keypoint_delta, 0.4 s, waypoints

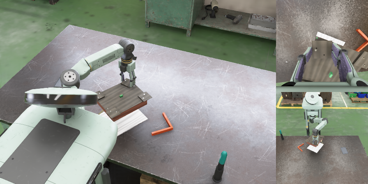R -78 1242 1405, -1 100 -2, 83 -1 -56, 58. Base. Camera 1448, -1 69 73, 100 1 0

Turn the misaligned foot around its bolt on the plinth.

R500498500511500493489500507
